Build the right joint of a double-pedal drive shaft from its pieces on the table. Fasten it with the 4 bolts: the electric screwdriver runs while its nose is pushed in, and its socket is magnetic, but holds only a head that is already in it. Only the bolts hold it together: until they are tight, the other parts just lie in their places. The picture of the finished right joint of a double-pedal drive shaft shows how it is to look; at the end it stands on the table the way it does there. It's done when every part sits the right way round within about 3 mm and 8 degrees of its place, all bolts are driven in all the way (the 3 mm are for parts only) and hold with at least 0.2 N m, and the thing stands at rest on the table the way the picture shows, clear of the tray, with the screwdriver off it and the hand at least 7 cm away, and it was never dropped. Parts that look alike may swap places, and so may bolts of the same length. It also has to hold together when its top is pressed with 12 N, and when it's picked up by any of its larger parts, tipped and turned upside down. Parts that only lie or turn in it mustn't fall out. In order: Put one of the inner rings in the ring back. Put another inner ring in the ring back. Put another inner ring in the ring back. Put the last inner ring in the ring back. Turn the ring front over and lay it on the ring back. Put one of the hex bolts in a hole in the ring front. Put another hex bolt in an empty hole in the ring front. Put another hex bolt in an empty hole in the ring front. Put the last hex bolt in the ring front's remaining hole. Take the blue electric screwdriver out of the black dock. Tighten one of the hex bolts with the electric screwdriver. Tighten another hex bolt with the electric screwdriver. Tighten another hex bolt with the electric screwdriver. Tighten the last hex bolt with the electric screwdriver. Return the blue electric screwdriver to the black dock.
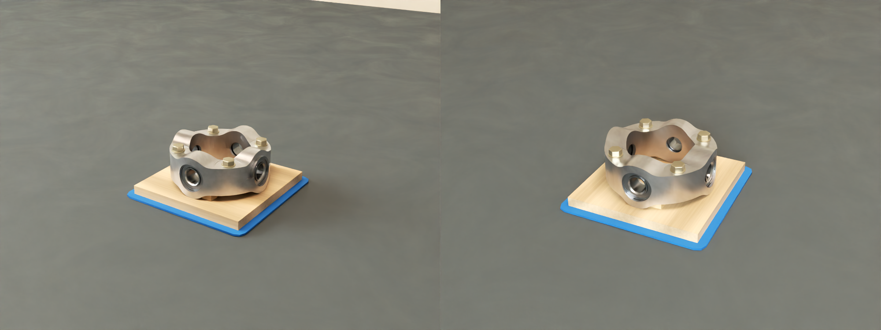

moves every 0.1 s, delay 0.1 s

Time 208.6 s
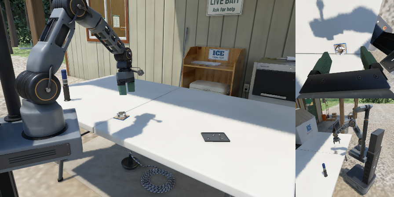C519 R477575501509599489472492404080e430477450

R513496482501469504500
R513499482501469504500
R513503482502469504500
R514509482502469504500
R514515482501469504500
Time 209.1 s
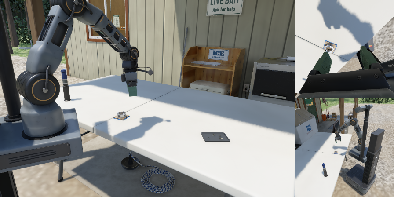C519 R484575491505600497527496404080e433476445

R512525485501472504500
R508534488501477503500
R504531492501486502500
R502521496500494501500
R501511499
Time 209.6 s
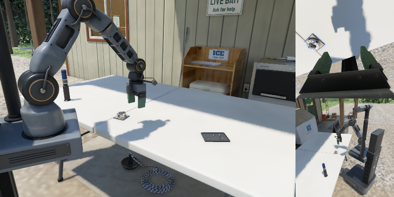C519 R488588485500600500561500421080e440480447

R500506500
R500503500
hold
R500500500
hold
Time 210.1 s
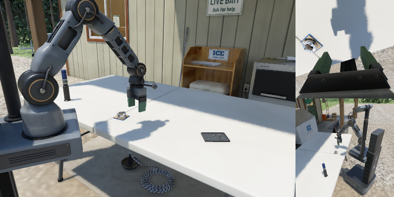C519 R488591485499600499562500422080e442481448

hold
R501500499 B500500496
R503500496500501500500 B500500486
R507500490500503500500 B500500471
R512500482500505500500 B500500456
R514500477500506500500 B500500444
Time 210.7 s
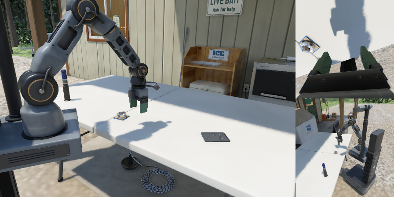C519 R492591480499600499558500419080e443481445

R512499477500506500500 B500500434
R509499480500505500500 B500500427
R506500484500504500500 B500500424
R504500489500503500500 B500500423
R502500493 B500500423
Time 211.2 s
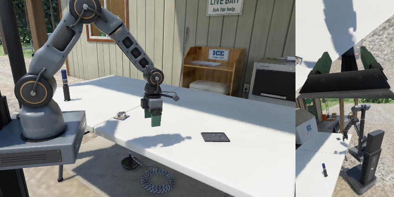C519 R508591443499600500528500404080e451481428

R501500498 B500500428
R499500504 B500500436
R499500511500498500500 B500500446
R499500516500496500500 B500500459
R500500521500495500500 B500500473
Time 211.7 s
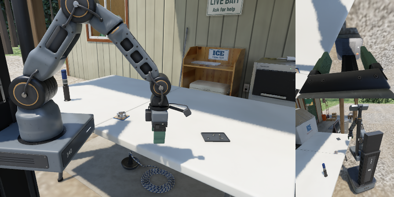C519 R512591414499600500504500400080e452481413

R500500525500494500500 B500500487
R499500526500494500500 B505500497
R499500522500495500500 B515500501
R501500515500496500500 B528500501
R501501508 B541500500
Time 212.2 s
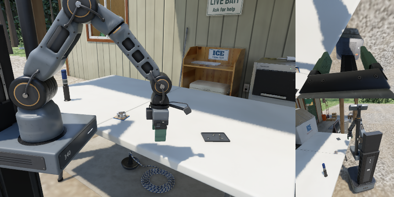C519 R515591420499600500509500400080e458481414

B551500500
B559500501
B564500501
B566500500
B567500500
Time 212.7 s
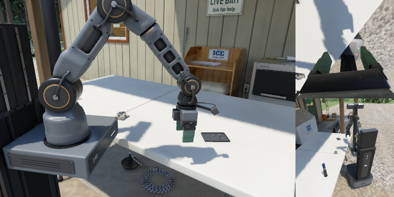C519 R540591417499600500510500401080e481481411

B564500500
B558500500
B548500500
B537500500
B525500500
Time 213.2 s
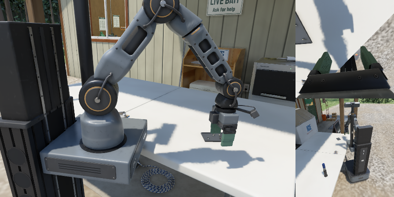C519 R571591411499600500510500401080e511481405

B512500500
R499499502 B503500505
R498499506500498499500 B500500516
R499500513500496500500 B500500530
R498500520500495500500 B499500543
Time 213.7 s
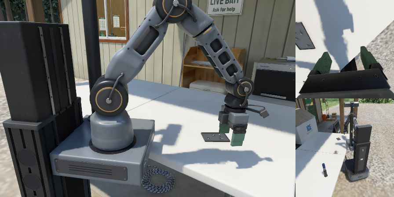C519 R577591415499600500515500401080e518481407

R497499524500495500500 B499500553
R495500523500495500500 B500500563
R495500520500495500500 B500500570
R494500516500496500500 B500500575
R494499512500497500500 B500500578
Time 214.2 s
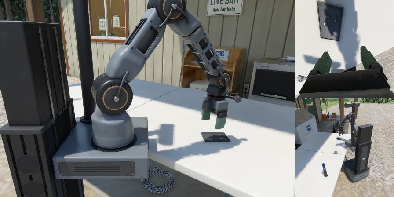C519 R568591450499600500543500410080e513481425

R496500509500497500500 B500500581
R497500506 B500500580
R499500501 B500500575
R502500497500501500500 B500500570
R505500494500502500500 B500500561
